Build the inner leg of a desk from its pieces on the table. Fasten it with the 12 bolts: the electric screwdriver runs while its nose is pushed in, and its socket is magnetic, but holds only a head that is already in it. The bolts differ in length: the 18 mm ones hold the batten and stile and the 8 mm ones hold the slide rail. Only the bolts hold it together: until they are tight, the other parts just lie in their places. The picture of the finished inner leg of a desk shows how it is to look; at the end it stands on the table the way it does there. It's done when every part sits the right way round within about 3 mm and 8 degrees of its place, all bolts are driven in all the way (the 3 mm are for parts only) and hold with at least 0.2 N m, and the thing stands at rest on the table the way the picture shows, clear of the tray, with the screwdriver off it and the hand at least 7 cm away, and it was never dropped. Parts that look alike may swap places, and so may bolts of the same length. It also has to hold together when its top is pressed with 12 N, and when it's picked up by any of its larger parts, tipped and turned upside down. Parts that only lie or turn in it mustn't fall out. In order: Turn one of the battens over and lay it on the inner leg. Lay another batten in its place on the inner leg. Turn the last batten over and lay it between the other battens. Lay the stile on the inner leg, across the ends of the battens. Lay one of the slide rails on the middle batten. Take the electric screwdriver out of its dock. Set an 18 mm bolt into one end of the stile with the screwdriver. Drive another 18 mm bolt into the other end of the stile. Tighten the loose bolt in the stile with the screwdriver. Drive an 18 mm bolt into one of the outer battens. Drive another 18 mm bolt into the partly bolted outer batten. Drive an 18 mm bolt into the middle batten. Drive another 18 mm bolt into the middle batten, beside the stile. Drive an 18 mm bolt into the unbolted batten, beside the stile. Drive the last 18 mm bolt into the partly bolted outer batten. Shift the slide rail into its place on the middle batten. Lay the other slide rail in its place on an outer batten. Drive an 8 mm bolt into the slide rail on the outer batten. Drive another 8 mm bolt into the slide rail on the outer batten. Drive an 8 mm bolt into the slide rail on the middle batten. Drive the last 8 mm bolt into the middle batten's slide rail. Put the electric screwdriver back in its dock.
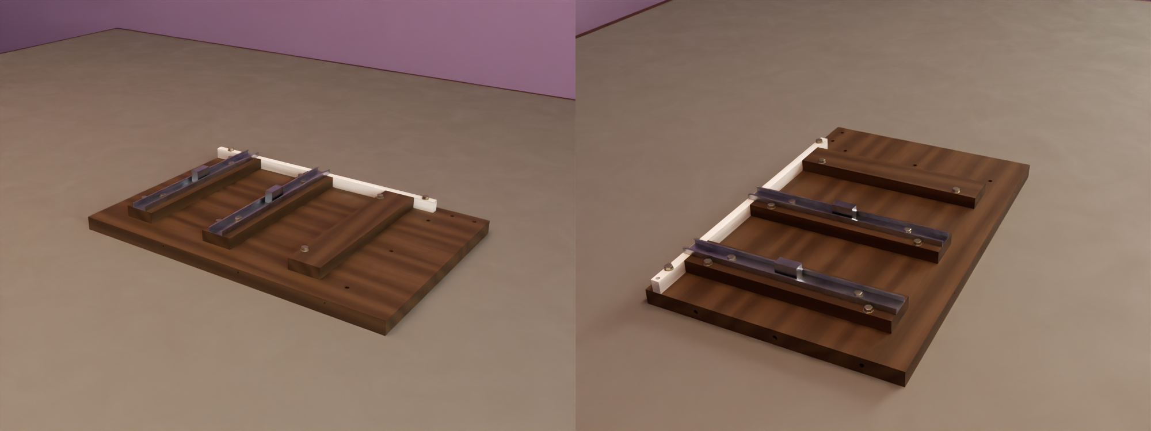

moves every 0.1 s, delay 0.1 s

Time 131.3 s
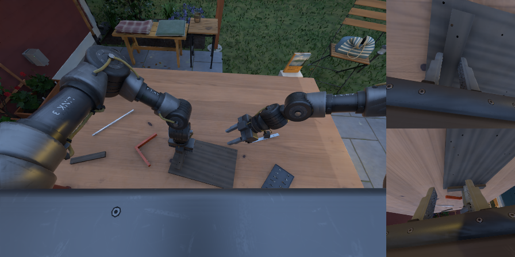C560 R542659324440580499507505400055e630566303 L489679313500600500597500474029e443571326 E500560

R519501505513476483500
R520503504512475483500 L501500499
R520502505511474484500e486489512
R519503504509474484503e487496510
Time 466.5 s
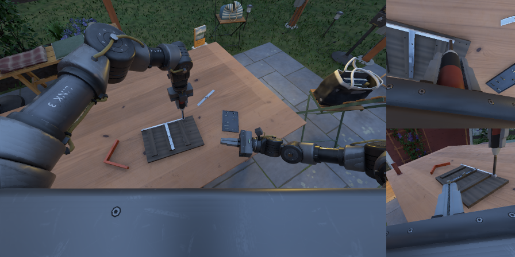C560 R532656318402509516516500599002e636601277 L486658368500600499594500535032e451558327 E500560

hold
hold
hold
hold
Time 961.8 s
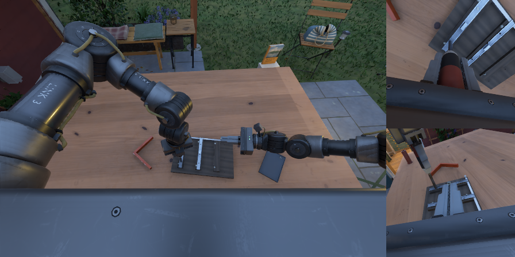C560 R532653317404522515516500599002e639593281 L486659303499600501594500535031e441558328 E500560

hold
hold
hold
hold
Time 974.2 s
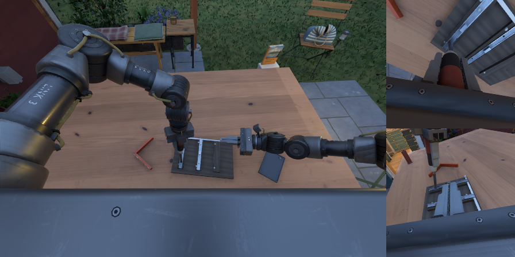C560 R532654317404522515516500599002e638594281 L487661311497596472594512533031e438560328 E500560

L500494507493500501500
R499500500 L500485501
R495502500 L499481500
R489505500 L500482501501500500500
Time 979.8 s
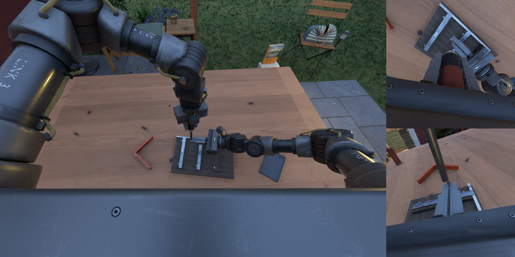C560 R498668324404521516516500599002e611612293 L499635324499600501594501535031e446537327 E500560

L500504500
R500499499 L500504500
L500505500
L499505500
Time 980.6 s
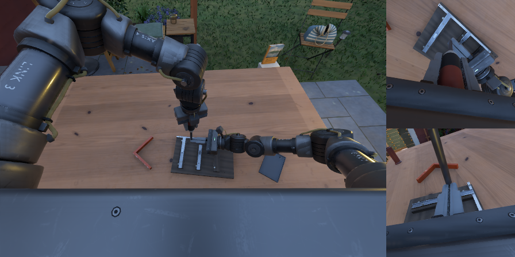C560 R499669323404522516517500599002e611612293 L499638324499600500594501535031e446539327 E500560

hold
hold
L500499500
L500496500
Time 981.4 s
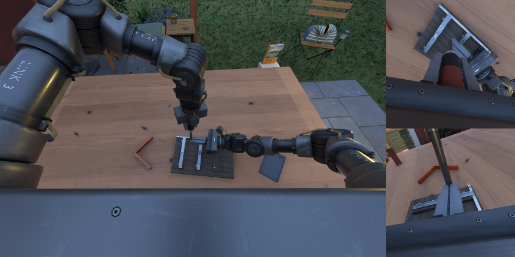C560 R498668324404521516516500599002e611612293 L499637324499600501594501535031e446539327 E500560

hold
hold
hold
hold
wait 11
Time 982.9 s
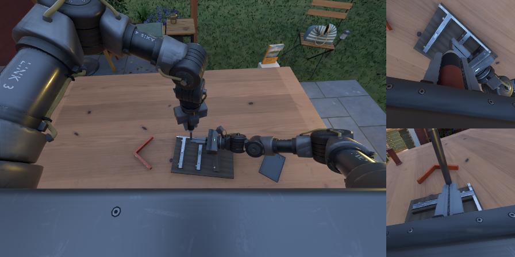C560 R498668324404521516516500599001e611612293 L499637324499600501594501535031e446539327 E500560

hold
hold
hold
hold
L500500500
L500501499
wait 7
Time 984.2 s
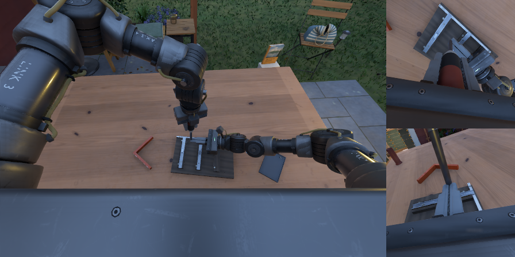C560 R498668323404521516516500599001e611612293 L499637324499600501594501535031e446539327 E500560

hold
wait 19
R500500500500500500514
R500500500500500500512
hold
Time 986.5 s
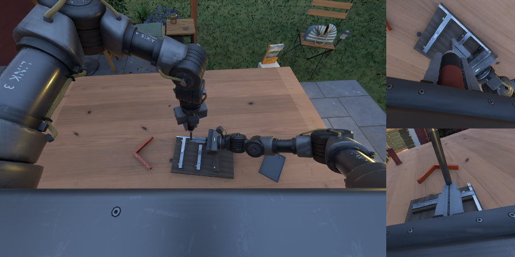C560 R498668324404521516516500599001e611612293 L499637324499600501594500535031e446539327 E500560

L500499500
R501500499
R504499498
R508498497 L500498500
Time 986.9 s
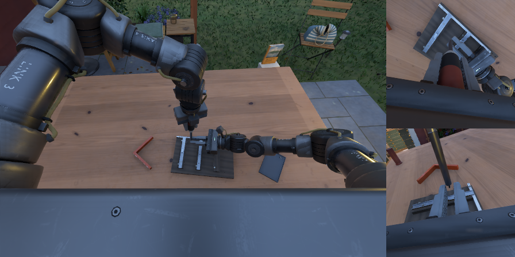C560 R499668324404521516516500599013e611612293 L499637324499600501594500535031e446539327 E500560

R513497497 L500497500
R514497497 L500497500
R511498498
R511500499500500499500 L502500500
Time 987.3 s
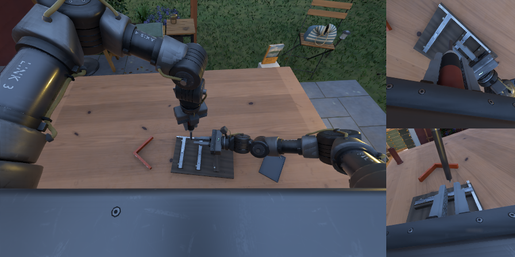C560 R503667322404521516516500599013e615611291 L499637324499600501594500535031e446539327 E500560

R514501499498500496500 L506504500
R521503498497500493500e515483502 L513509501
R529504497495501490500 L522516503
R537505497494502488500 L526522503
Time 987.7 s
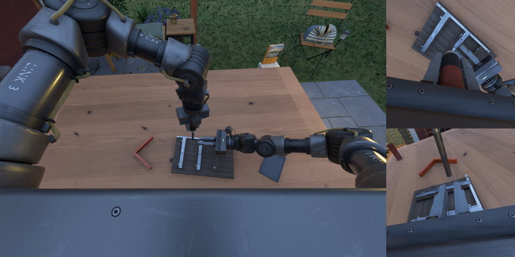C560 R510668322405527516516501599013e620607291 L502639325499600501594500535031e449541327 E500560

R545506496493502485500 L524526502
R549507494492502483500 L517525501501500499500
R550508493492502482500 L507519500e509513498
R550508492492503482500 L500511500
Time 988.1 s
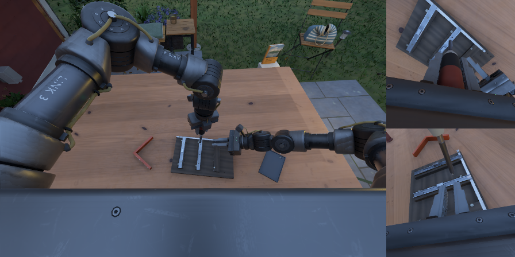C560 R528671320414548515521507598013e631595289 L511650326499600501594501535031e458550325 E500560

R551507492492503482500
R552508491492503482500
R554506494492504482500
R553505494493504482500
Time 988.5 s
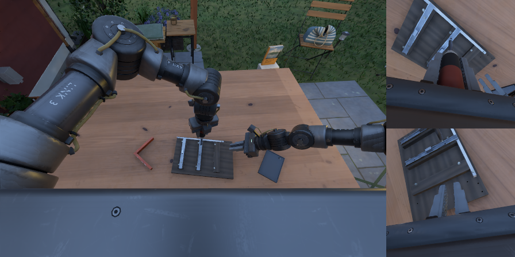C560 R551677317430571512528512595013e640585286 L512655326500600501594500535031e460554325 E500560

R553505493493504482500
R553505492493505482500
R553506493494505482500
R553506493494505481500e507486499
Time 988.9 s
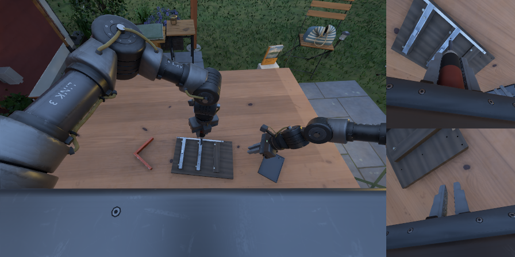C560 R574679314452587508538513592013e645576282 L511655326500600501594500535031e460554325 E500560

R554506493494505481500
R554504494495505481500
R554503495496505481500
R550506495496505483500
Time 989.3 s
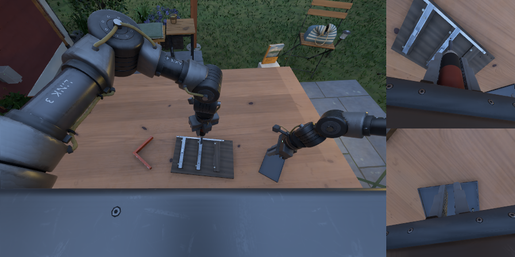C560 R597678311478597503548508587013e648568280 L511652326500600501594500535031e459552325 E500560

R543511495497505485500e497499506
R529515496498503489500 Le502497500
R513515499499501494500e494507507
R503512499
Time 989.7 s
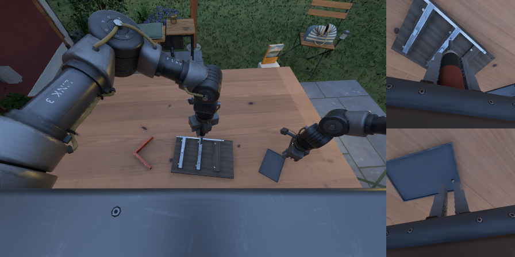C560 R615683309498600500554501584013e647568281 L511653326500600501594500535031e459552326 E500560

hold
hold
hold
hold
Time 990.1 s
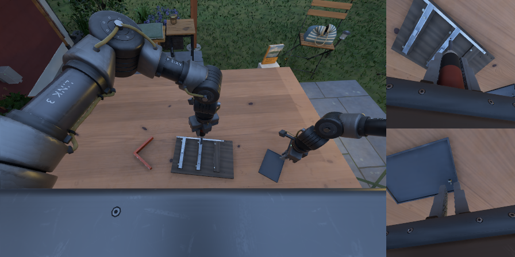C560 R616686309500600500554500584013e647570282 L511653326500600501594500535031e459552325 E500560

hold
hold
hold
R500500500
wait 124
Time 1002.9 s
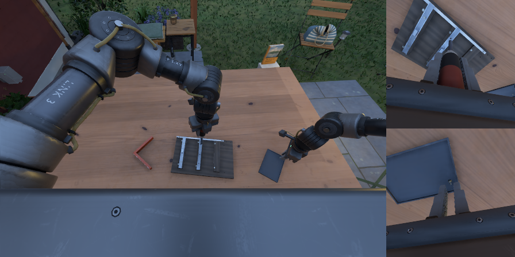C560 R616686309500600500554500584013e647570282 L511653326500600501594500535031e459552325 E500560

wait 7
R499500500501500500503 L500500500
R500503499503501498500 L499503501
R500506499505501497496 L498505502
R500508499507501496500 L498505502
R500509499507501496500 L499504501
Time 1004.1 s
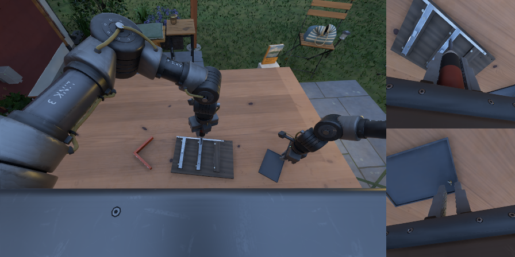C560 R616688309503600504555496583016e647571281 L511655326500600501594500535031e459553325 E500560

R500508499504501497500 L500504500
R500505500 L500504499
R500502500 L500504499
L500503500
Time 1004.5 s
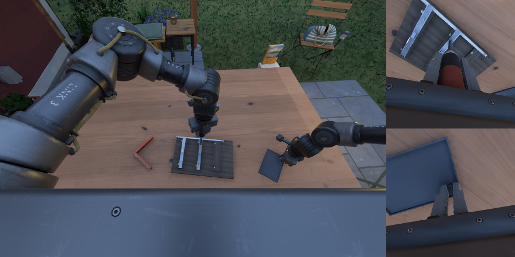C560 R616691309507599510556488582010e646574281 L511657326500600501594500535031e459555325 E500560

hold
hold
R500500500500500500496
hold
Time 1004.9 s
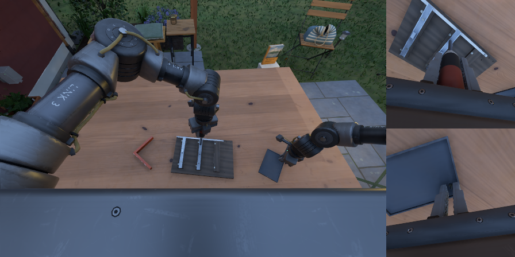C560 R616691309507599510556488582010e646574281 L511657327500600501594500535031e460556326 E500560

hold
hold
R499500500
R497500499500500500497
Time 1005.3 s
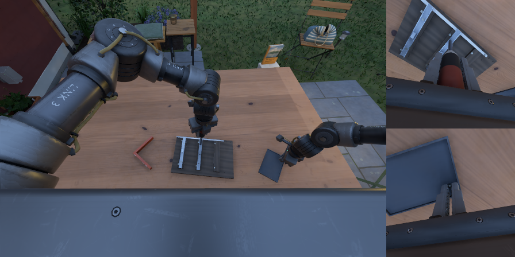C560 R616691309507599510556488582006e646574281 L511657327500600501594500535031e460555326 E500560

R496500498
R497500498500500500504
R499500499500500500514
R500500500500500500504
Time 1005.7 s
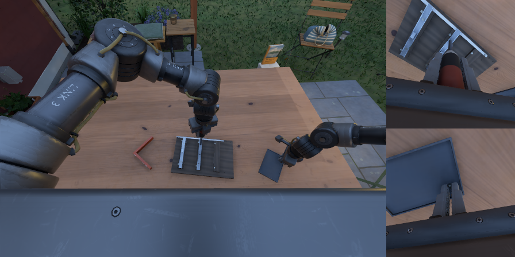C560 R615691308507599510556488582006e646574281 L511657327500600501594500535031e460555325 E500560

R500500500499500501493
R502500500497500502500
R503500499494500503500
R502500498493500504500
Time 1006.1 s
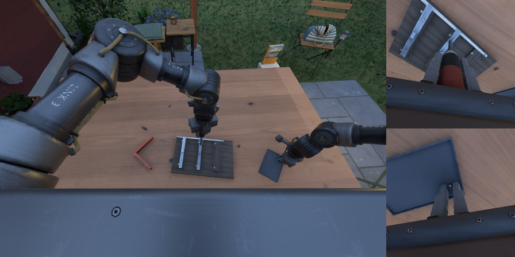C560 R615691308505600508556490582013e646574281 L511657327500600501594500535031e460555326 E500560

R502501498494500504500
R501502499496500503500
R500502500
R500501500500500500503
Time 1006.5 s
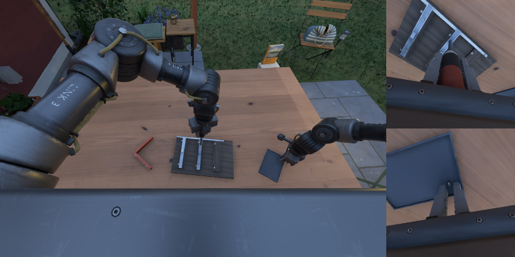C560 R616692307500600500556500583013e646574282 L511657327500600501594500535031e460555325 E500560

R500501500500500500495
hold
R500501500500500500494
R500501500500500500497
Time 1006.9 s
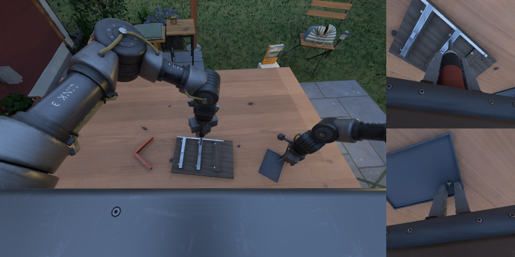C560 R616692308500600500556500583008e646574283 L511657327500600501594500535031e460556326 E500560

hold
hold
R500501500500500500497
hold
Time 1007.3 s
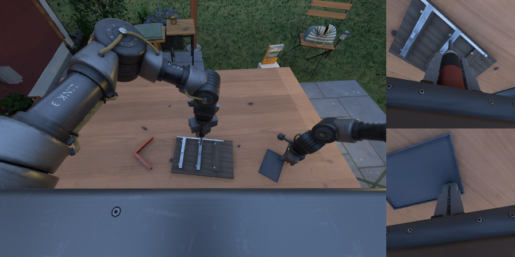C560 R616692308500600500556500583003e646574283 L511657327500600501594500535031e460556326 E500560

hold
hold
hold
hold
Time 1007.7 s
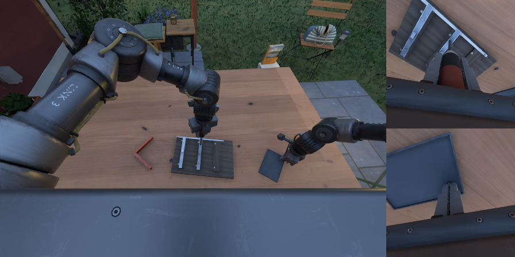C560 R616692308500600500556500583002e646574282 L511657327500600501594500535031e460555326 E500560

hold
hold
hold
hold
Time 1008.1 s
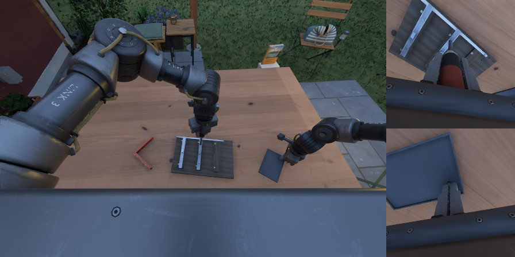C560 R616692308500600500556500583002e646574282 L511657327500600501594500535031e460555326 E500560

hold
hold
hold
hold
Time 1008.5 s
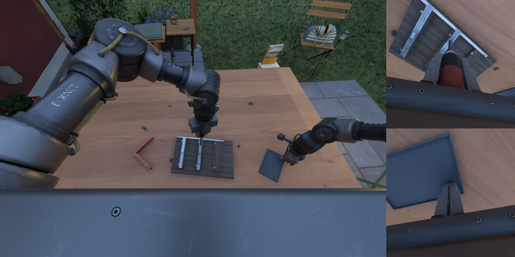C560 R616692308500600500556500583002e646574282 L511657327500600501594500535031e460555326 E500560

hold
hold
hold
hold
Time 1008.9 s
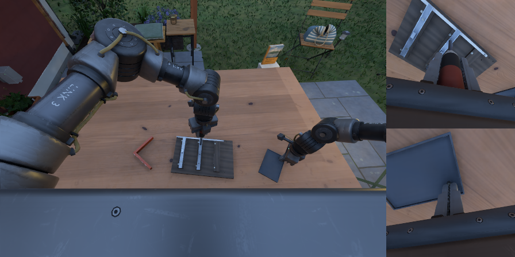C560 R616692308500600500556500583002e646574282 L511657327500600501594500535031e460555326 E500560

hold
hold
hold
hold
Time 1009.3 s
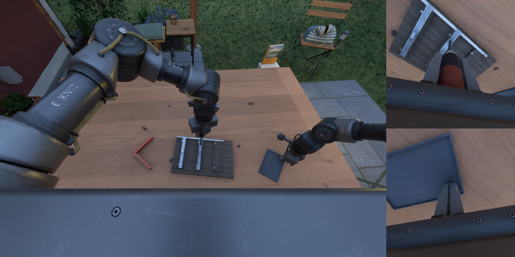C560 R616692308500600500556500583002e646574282 L511657327500600501594500535031e460555326 E500560

hold
hold
hold
hold
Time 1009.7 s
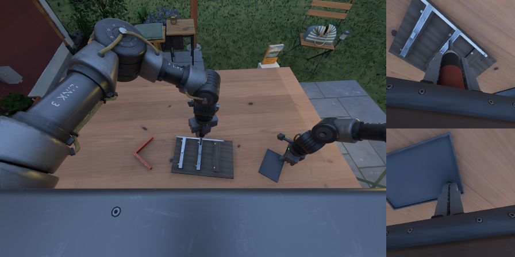C560 R616692308500600500556500583002e646574282 L511657327500600501594500535031e460555326 E500560

hold
hold
L499502500
hold
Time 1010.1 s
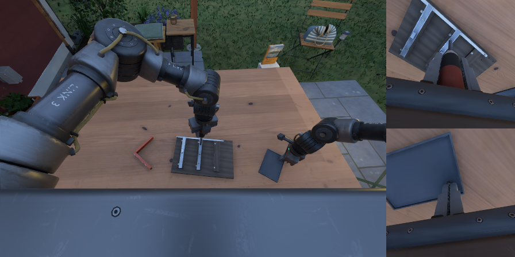C560 R616692308500600500556500583002e646574282 L511657327500600501594500535031e460555326 E500560

hold
L499501500
hold
hold
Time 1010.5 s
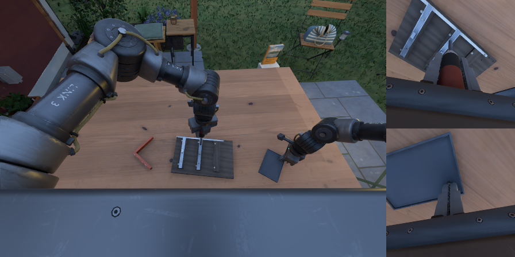C560 R616692308500600500556500583002e646574282 L511657327500600501594500535031e459556326 E500560

hold
hold
hold
hold
